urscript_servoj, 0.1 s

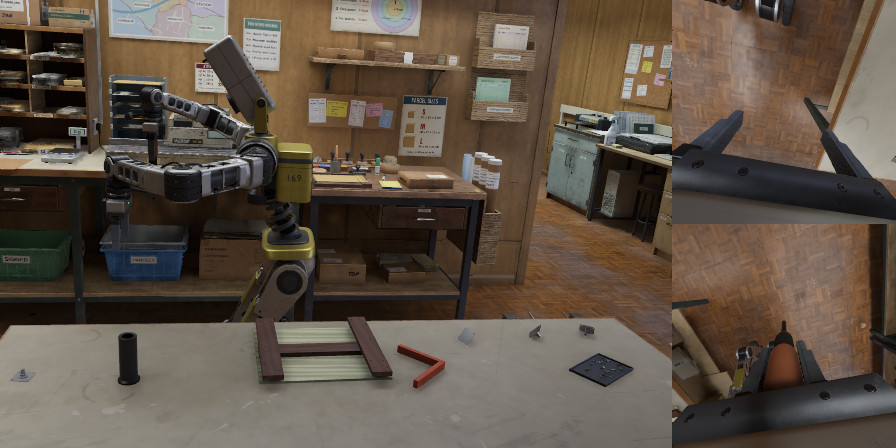R joints 104 55 -82 102 103 -107 49, 423 -259 1085, 0 0 -100, 0 -100 0, 35. L joints 90 59 -91 109 -90 89 -129, 421 259 942, 0 0 -100, -2 100 0, 109. Torso joints 401. Base. Camera 11 2008 1515, -11 -95 -28, -99 9 6
servoj([1.8238, 0.9627, -1.4328, 1.7827, 1.7942, -1.8734, 0.8627]) # right
rq_move(175) # right
servoj([1.5786, 1.0294, -1.5912, 1.9023, -1.5707, 1.5590, -2.2451]) # left
rq_move(3) # left
set_torso([0.401])
set_base([0.000, 0.000, 0.0000])

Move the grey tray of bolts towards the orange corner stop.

servoj([1.8260, 0.9638, -1.4313, 1.7851, 1.7959, -1.8754, 0.8648]) # right
rq_move(198) # right
servoj([1.5790, 1.0308, -1.5910, 1.9051, -1.5712, 1.5588, -2.2439]) # left
set_base([-0.053, 0.000, 0.0010])
